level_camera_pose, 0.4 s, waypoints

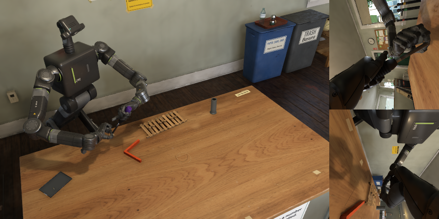R -356 1123 1299, 68 59 44, -35 -26 90, 0, tips 18 39 107, 20 52 108, 7 45 63, -10 43 56, -22 42 51. L -268 1002 1238, 3 41 -91, 87 45 23, 0, tips 65 -96 79, 21 -29 73, 5 -27 63, -11 -25 57, -29 -45 74. Base. Camera 2001, -3 59 80, 100 5 0
R411781575568559544465474590000t500500500i500500500m500500500r500500500l500500500 L433751559503541409587545523000t500500500i500500500m500500500r500500500l500500500 B500500500

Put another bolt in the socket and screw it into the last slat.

R411781575568559544465474590003t500493500i499509500m500499505r500500503l500500502 L433750559503541409587545523000t500500501i501500495m500499498r500499497
